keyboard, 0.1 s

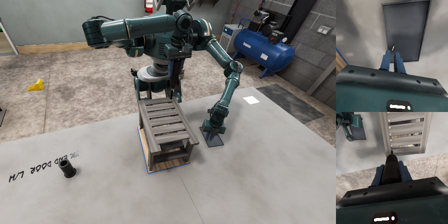R 69 364 647, 0 100 0, -91 0 -42, 37. L 306 705 553, 1 100 -1, 100 -1 -8, 12. Base. Camera 735, 7 69 72, 99 -10 0

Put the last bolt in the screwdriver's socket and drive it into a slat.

R> f1 w1 x36
